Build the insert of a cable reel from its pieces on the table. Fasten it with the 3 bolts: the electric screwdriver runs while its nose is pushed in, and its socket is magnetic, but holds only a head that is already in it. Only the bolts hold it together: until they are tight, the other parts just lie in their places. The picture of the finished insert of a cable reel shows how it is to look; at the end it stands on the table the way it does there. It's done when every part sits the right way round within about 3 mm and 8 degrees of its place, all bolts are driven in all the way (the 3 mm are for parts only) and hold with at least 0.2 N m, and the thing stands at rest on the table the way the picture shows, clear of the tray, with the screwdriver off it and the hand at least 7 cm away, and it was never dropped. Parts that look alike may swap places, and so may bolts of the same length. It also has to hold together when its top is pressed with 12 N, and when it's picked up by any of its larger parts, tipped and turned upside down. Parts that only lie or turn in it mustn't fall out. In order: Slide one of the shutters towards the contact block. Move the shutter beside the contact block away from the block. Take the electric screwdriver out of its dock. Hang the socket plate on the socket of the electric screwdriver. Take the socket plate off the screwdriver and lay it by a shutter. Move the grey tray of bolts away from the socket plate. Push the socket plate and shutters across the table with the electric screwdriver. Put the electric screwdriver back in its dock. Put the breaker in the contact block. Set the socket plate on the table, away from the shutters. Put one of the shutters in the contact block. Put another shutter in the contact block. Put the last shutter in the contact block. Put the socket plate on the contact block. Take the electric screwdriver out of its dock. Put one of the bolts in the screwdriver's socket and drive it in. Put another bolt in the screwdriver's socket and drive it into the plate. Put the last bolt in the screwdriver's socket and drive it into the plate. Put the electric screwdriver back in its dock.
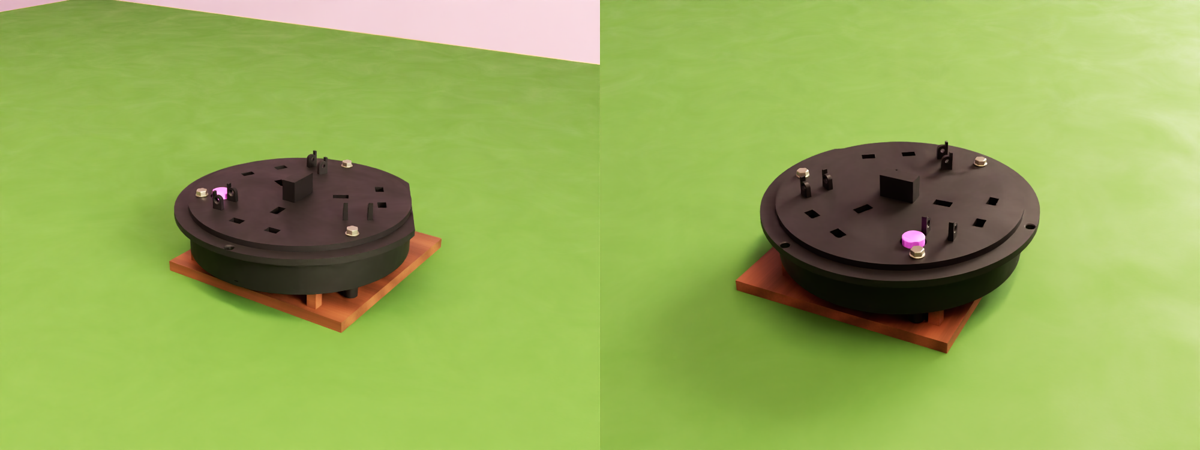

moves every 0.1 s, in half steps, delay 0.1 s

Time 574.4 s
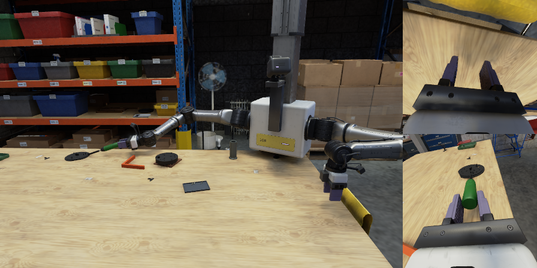C518 R372634613401513495495499600030e476605667 L620641464500600500491500400047e701593469

R498504499
Re497492497
R499502502
hold
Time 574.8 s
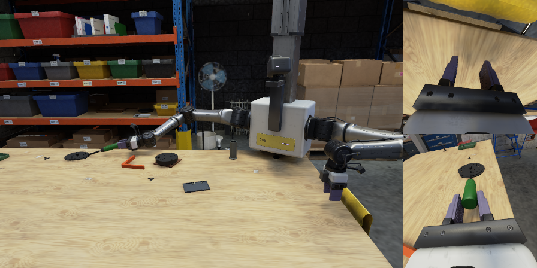C518 R372635612401512495495499600030e476604667 L620641464500600500491500400047e701592469

R500502500
hold
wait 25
R498500501
R496500501
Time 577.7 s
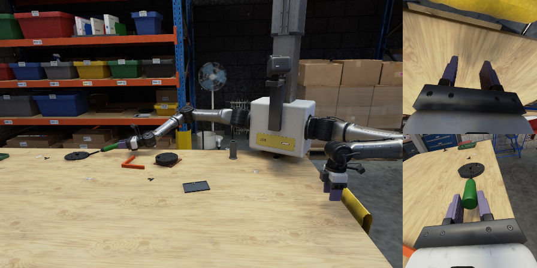C518 R372635612401512495495499600030e476604667 L620641464500600500491500400047e701592469

R492500500
R490498499
R488498499
R484498498
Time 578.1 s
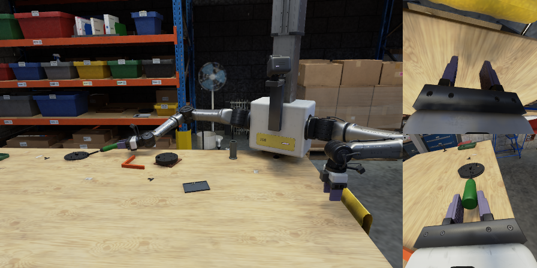C518 R371635613401512495495499600030e475603665 L620641464500600500491500400047e701592469

R480498497
R480498497
R482500497
R485500496
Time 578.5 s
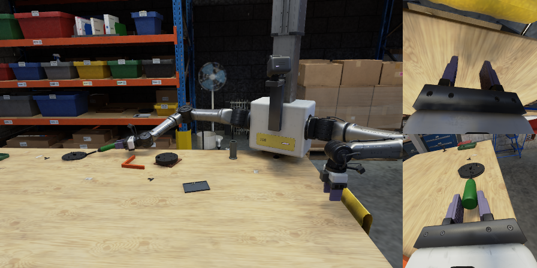C518 R367635612401512495495499600030e473602662 L620641464500600500491500400047e701592469

R488498499
R490498499
hold
hold
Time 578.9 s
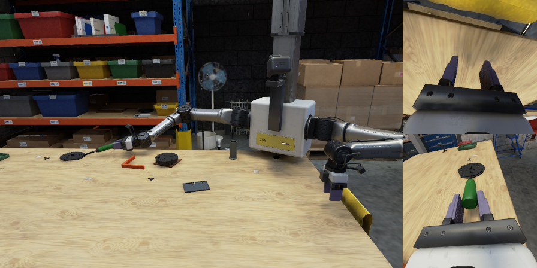C518 R365635612401512495495499600030e472601660 L620641464500600500491500400047e701592469

hold
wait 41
R498500499
R496498499
R492498498
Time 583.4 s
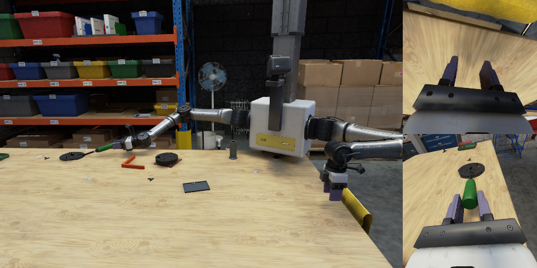C518 R365635612401512495495499600030e472601660 L620641464500600500491500400047e701592469

R488498499
R484500498
R482498497
R480498497
